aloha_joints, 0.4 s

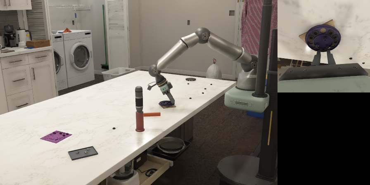R joints -44 54 0 76 7 79 11, 398 383 32, -43 -25 -87, 50 -87 0, 21. Torso joints 443. Base. Camera -461 1952 604, 56 -78 -28, -82 -57 -3
[-0.770, 0.941, -0.002, 1.321, 0.126, 1.387, 0.191, 0.19, 0.443, 0.000, 0.000, 0.000]

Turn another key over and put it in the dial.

[-0.771, 0.930, -0.001, 1.332, 0.126, 1.387, 0.194, 0.07, 0.443, 0.000, 0.000, 0.000]
